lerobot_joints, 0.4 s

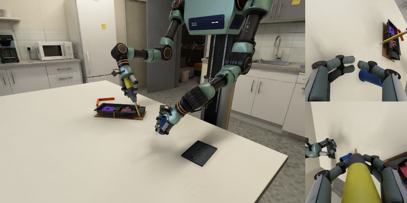R joints 25 -2 74 28 -97 87, 554 -102 957, 0 50 -87, 14 -86 -49, 28, tips 0 -22 145, 12 23 146, -12 22 146. L joints 15 1 61 46 -64 48, 551 97 845, 27 -65 -71, -50 -72 47, 5, tips 0 12 130, 12 -11 131, -12 -10 131. Torso joints 868. Base. Camera 996 618 1221, -59 -73 -35, -78 63 0
{"right_j1.pos": 25.3, "right_j2.pos": -2.5, "right_j3.pos": 73.9, "right_j4.pos": 27.7, "right_j5.pos": -97.5, "right_j6.pos": 87.1, "right_grip.pos": 22, "right_thumb_x.pos": 0.0, "right_thumb_y.pos": -22.1, "right_thumb_z.pos": 145.4, "right_index_x.pos": 11.5, "right_index_y.pos": 23.3, "right_index_z.pos": 146.2, "right_middle_x.pos": -11.5, "right_middle_y.pos": 22.4, "right_middle_z.pos": 146.2, "left_j1.pos": 15.4, "left_j2.pos": 1.0, "left_j3.pos": 60.8, "left_j4.pos": 46.4, "left_j5.pos": -64.3, "left_j6.pos": 47.7, "left_grip.pos": 4, "left_thumb_x.pos": 0.0, "left_thumb_y.pos": 11.6, "left_thumb_z.pos": 129.6, "left_index_x.pos": 11.5, "left_index_y.pos": -10.5, "left_index_z.pos": 130.5, "left_middle_x.pos": -11.5, "left_middle_y.pos": -10.1, "left_middle_z.pos": 130.8, "t1.pos": 867.5, "forward.pos": 0.0, "left.pos": 0.0, "turn_left.pos": 0.0}

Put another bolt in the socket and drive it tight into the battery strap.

{"right_j1.pos": 18.1, "right_j2.pos": 2.2, "right_j3.pos": 88.9, "right_j4.pos": 17.3, "right_j5.pos": -105.8, "right_j6.pos": 75.6, "right_grip.pos": 10, "right_thumb_x.pos": 0.0, "right_thumb_y.pos": 0.0, "right_thumb_z.pos": 136.4, "right_index_x.pos": 11.5, "right_index_y.pos": 2.3, "right_index_z.pos": 138.2, "right_middle_x.pos": -11.5, "right_middle_y.pos": 2.5, "right_middle_z.pos": 139.2, "left_j1.pos": 13.4, "left_j2.pos": 3.0, "left_j3.pos": 66.3, "left_j4.pos": 32.0, "left_j5.pos": -73.3, "left_j6.pos": 63.2, "left_grip.pos": 4, "left_thumb_x.pos": 0.0, "left_thumb_y.pos": 12.4, "left_thumb_z.pos": 129.6, "left_index_x.pos": 11.5, "left_index_y.pos": -10.4, "left_index_z.pos": 130.6, "left_middle_x.pos": -11.5, "left_middle_y.pos": -10.3, "left_middle_z.pos": 130.8, "t1.pos": 867.7, "forward.pos": -0.1, "left.pos": 0.2, "turn_left.pos": 0.0}
